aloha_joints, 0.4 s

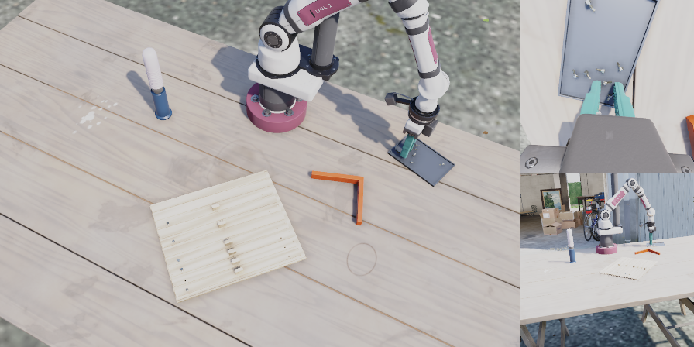R joints -92 40 112 -9 33 4, -14 374 24, 0 0 -100, 99 -16 1, 17. Camera 862 392 1091, -49 -25 -83, -46 89 0
[-1.611, 0.699, 1.953, -0.149, 0.573, 0.062, 0.21]

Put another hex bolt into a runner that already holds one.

[-1.609, 0.702, 1.959, -0.142, 0.557, 0.062, 0.21]
